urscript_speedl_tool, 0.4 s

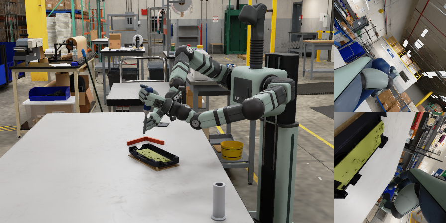R -109 455 1700, -82 57 -2, 7 7 -100, 4, tips 14 28 90, 15 51 92, 5 37 62, -8 34 56. L -112 258 1613, -71 -43 56, 57 12 81, 0, tips 31 -53 86, 16 -30 65, 5 -27 63, -7 -23 60. Base. Camera 589, 0 22 98, 100 1 0

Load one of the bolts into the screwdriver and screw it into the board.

speedl(in_tool([-0.003, -0.041, 0.046, 0.02, 0.55, 0.34]), a=5) # right
rq_move(243) # right
set_thumb([0.000, 0.000, 0.000]) # right
set_index([0.000, 0.000, 0.000]) # right
set_middle([0.000, 0.000, 0.000]) # right
set_ring([0.000, 0.000, 0.000]) # right
speedl(in_tool([0.000, 0.000, 0.000, 0.00, 0.00, 0.00]), a=5) # left
rq_move(255) # left
set_thumb([0.000, 0.000, 0.000]) # left
set_index([0.000, 0.000, 0.000]) # left
set_middle([0.000, 0.000, 0.000]) # left
set_ring([-0.004, 0.000, 0.000]) # left
set_base([0.000, 0.000, 0.000])
